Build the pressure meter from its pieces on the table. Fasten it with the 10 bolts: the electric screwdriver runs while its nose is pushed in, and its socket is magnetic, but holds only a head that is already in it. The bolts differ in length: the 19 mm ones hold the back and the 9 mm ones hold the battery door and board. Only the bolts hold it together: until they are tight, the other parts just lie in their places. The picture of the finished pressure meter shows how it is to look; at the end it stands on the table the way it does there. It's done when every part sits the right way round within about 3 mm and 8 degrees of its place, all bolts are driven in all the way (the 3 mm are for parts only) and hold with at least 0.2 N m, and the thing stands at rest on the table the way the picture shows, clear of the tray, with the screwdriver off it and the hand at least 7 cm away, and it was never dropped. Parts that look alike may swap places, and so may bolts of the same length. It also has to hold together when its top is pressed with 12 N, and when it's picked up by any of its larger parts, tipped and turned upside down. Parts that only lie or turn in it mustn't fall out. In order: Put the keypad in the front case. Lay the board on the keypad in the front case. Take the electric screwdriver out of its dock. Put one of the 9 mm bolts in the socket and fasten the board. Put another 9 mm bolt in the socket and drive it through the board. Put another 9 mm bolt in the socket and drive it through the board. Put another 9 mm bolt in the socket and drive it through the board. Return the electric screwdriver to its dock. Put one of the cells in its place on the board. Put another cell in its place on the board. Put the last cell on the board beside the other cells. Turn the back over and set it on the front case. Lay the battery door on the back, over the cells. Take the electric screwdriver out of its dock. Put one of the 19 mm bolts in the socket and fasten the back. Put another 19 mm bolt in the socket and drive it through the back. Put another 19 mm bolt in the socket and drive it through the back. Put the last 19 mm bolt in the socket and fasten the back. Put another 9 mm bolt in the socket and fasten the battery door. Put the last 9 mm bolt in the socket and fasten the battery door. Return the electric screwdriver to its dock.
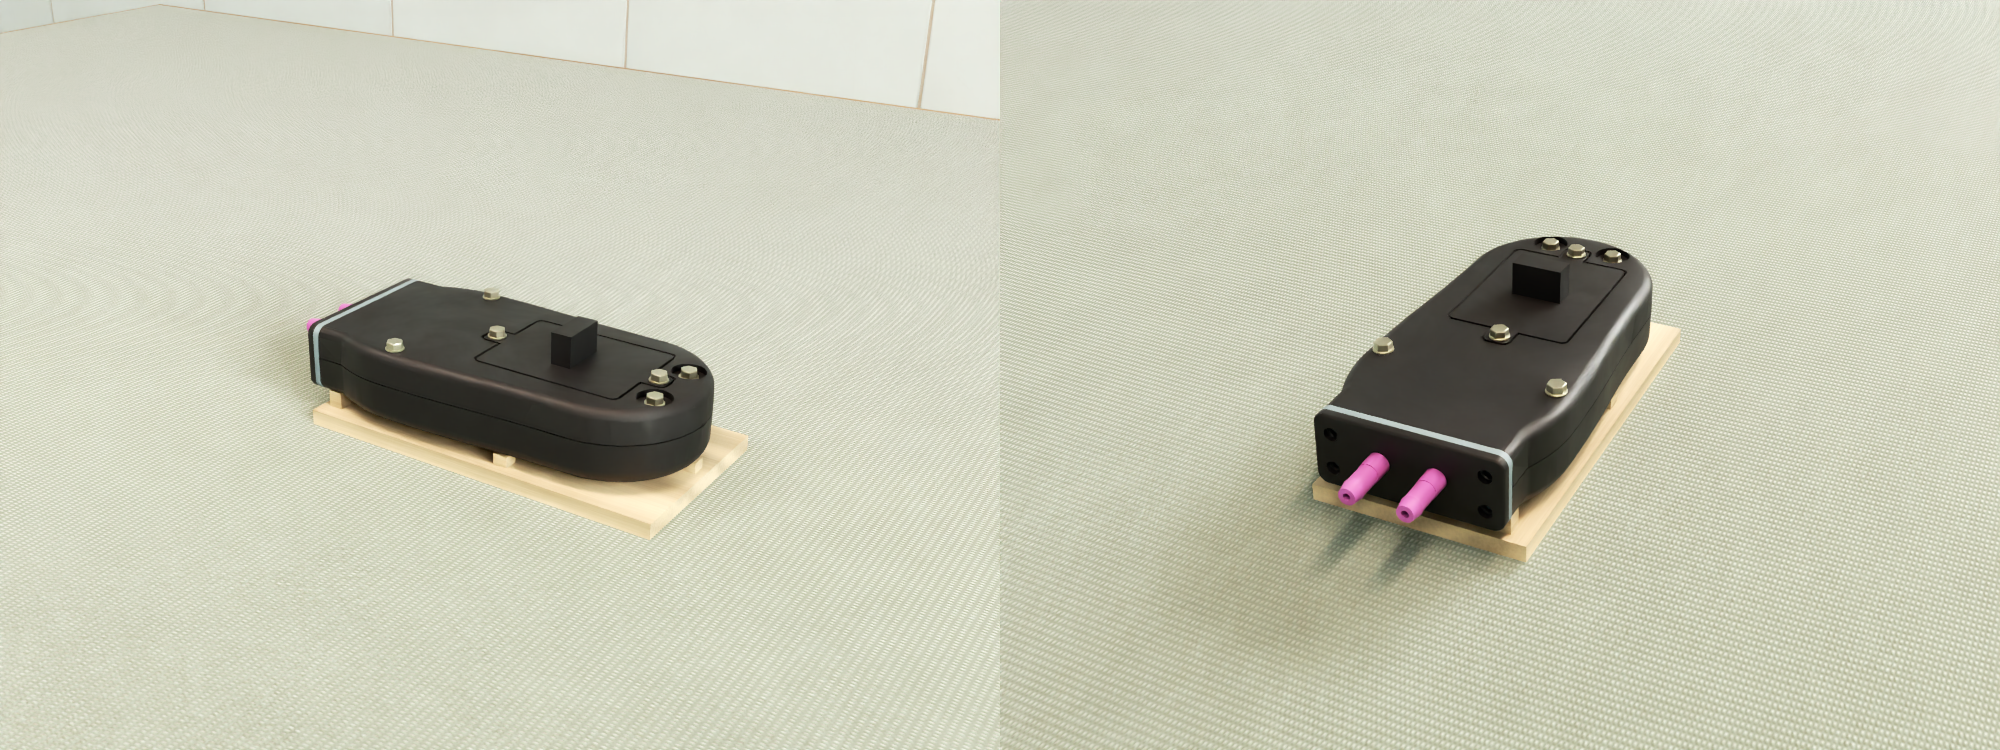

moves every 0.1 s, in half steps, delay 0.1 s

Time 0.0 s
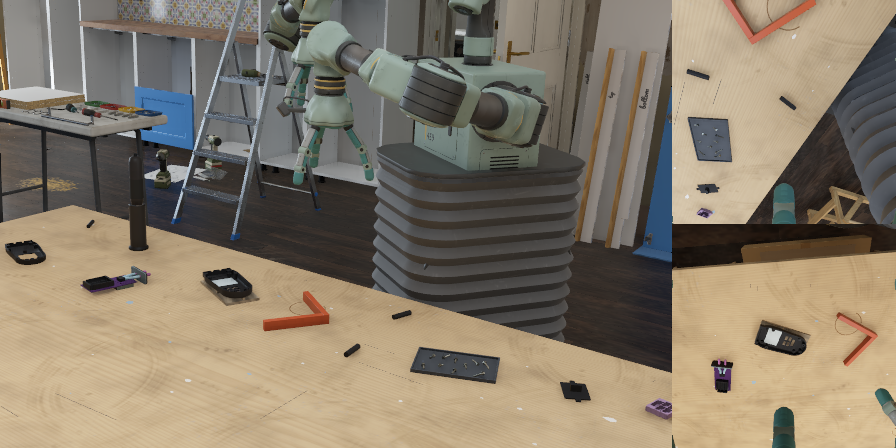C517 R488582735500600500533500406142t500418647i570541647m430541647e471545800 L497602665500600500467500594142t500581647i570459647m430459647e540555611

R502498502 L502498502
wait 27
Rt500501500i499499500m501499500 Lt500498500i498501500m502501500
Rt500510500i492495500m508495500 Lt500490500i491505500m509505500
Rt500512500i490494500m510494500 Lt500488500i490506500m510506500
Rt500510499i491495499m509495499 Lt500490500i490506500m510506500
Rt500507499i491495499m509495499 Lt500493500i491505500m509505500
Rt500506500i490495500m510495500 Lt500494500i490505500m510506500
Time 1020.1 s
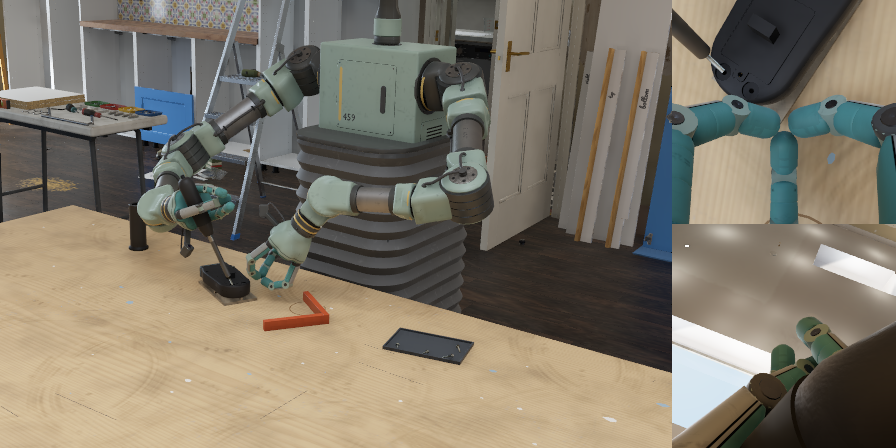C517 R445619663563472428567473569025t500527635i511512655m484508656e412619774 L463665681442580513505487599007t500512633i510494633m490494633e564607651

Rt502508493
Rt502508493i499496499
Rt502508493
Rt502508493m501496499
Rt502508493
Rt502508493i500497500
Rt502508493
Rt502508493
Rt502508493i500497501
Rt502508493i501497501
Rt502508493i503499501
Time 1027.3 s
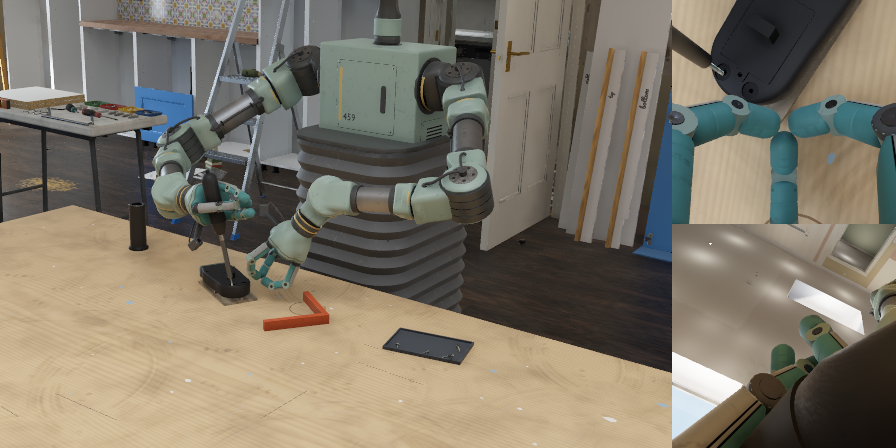C517 R457621661568491427572490568026t500527635i514513656m485508655e409614773 L463665681442580513504487599007t500512633i510494633m490494633e564607651

R545510503501500526500t502508493
R537508503500500522500t502508493
R527506501t502508493
Rt502508493i500497500m501496499
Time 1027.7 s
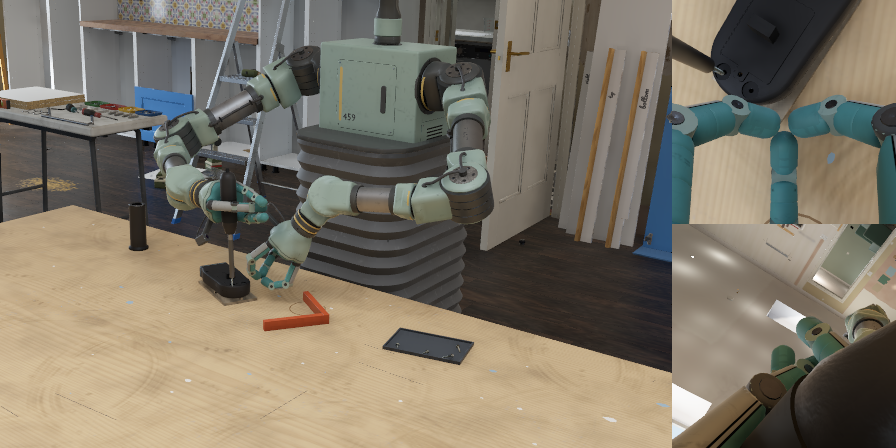C517 R464622661568500427573500568026t500527635i512512655m484509656e407610772 L463665681442580513504487599007t500512633i510494633m490494633e564607651

Rt502508493
Rt502508493
Rt502508493i501497500m501496499
Rt502508493
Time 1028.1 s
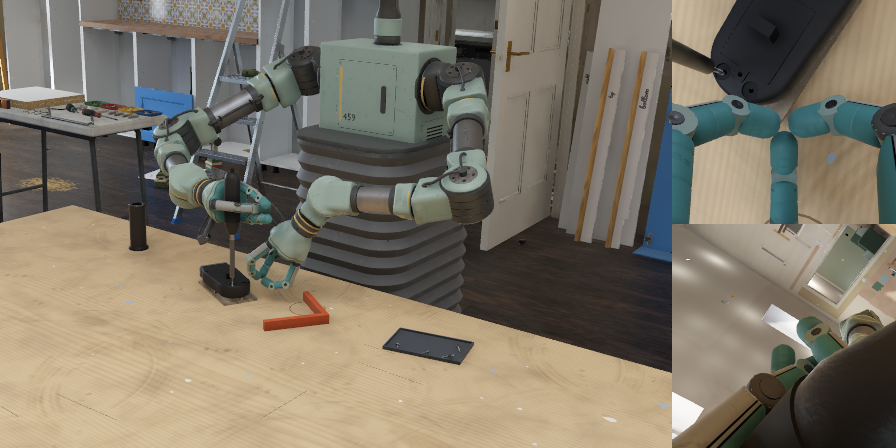C517 R464622661568501427573501569025t500527635i512512655m485508655e407610772 L463665681442580513504487599007t500512633i510494633m490494633e564607651

Rt502508493
Rt502508493
R502496502t502508493m500496500
R502494502t502508493
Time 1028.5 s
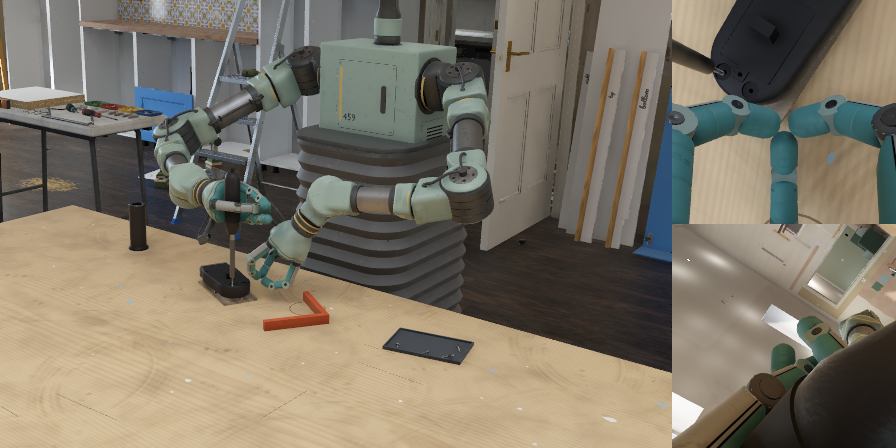C517 R464622661569501427573501569025t500527635i512512655m485508655e407610772 L463665681442580513505487599007t500512633i510494633m490494633e564607651

R503490504t502508493m500496500
R501488504t502508493i501498500
R482480503499500486500t502508493m500496499
R460472504499500474500t502508493m499497500
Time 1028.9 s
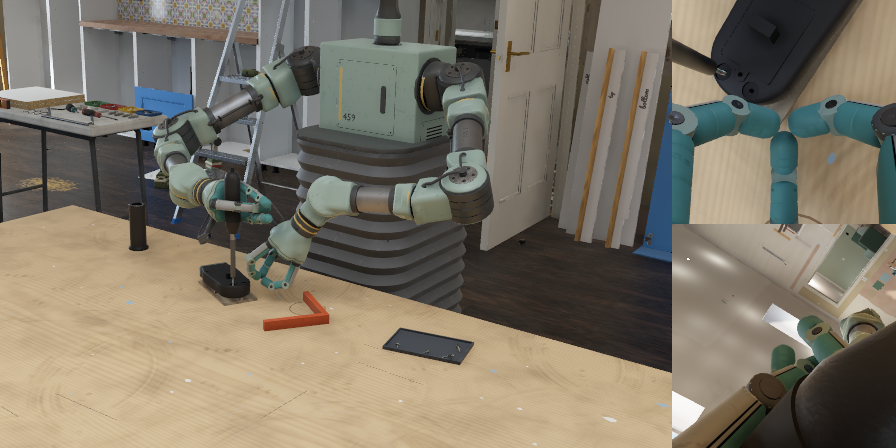C517 R464621661569500427573500569026t500527635i513512655m484508656e407610772 L463665681442580513505487599007t500512633i510494633m490494633e564607651

R436474504500500459500t502508493m500496499e512528508
R422480505499500451500t502508493
R418492506500500447500t502508493i500497500m502495499
R419498504498500447500t502508493
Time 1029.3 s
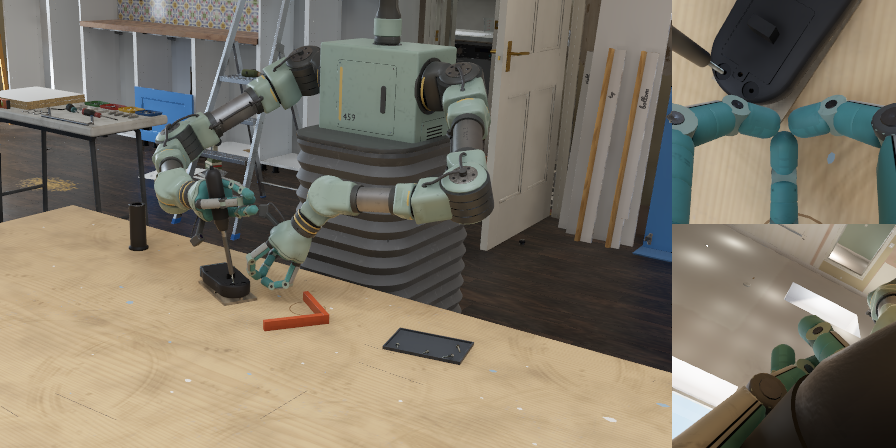C517 R453618662567484427571483569026t500527635i514513655m485508655e409615774 L463665681442580513505487599007t500512633i510494633m490494633e564607651

R440500504500500459500t502508493i499497500
R464500503t502508493
R486498503500500490500t502508493m500496499
Rt502508493
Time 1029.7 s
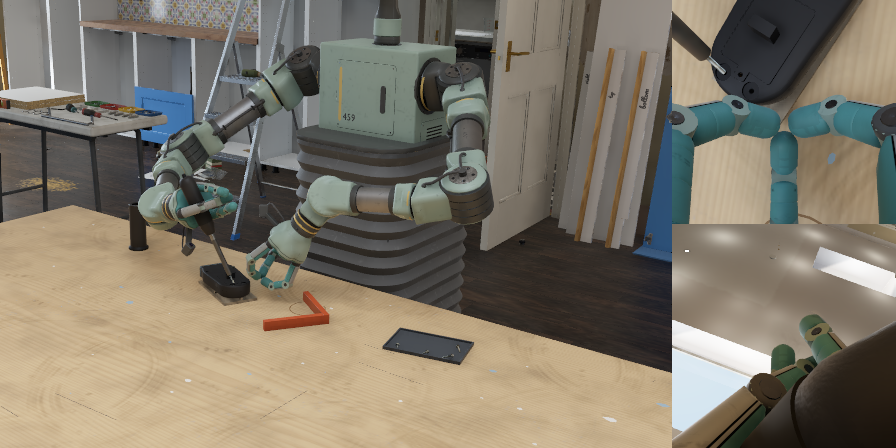C517 R445619662563472428566471569027t500527635i514513656m485508656e412619774 L463665681442580513504487599007t500512633i510494633m490494633e564607651

Rt502508493m500496499
Rt502508493
Rt502508493m500496499
Rt502508493m501496499
Rt502508493i499496499m501496499
Rt502508493m501495499
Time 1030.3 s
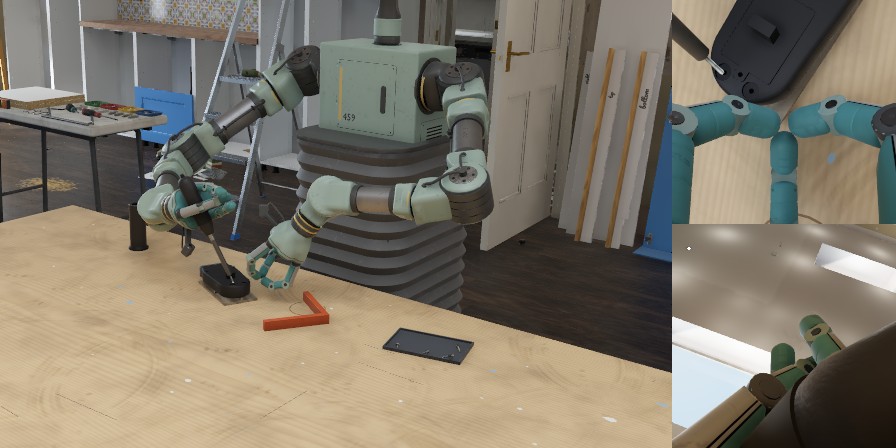C517 R445619662563472428566471569024t500527635i513513656m487507654e412619774 L463665681442580513504487599007t500512633i510494633m490494633e564607651

Rt502508493
Rt502508493i500497499
Rt502508493
Rt502508493m500497500
Rt502508493
Rt502508493m499498501
Rt502508493m498498501
